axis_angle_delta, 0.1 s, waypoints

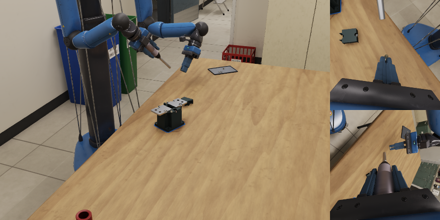R 402 38 234, 7 70 -71, 1 71 70, 35. L 402 230 98, 5 -56 -82, -96 21 -20, 3. Base. Camera 1642 -910 737, -69 56 -46, 64 77 -2

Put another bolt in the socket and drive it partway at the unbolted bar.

right position: 0.1 0.6 -0.6; rotation: 0.51 0.84 -0.16 0.1; gripper: 2.6
left position: 0.0 -4.5 0.7; rotation: -0.36 0.65 0.67 15.4; gripper: 0.5
base: 0.0 0.0 0.0
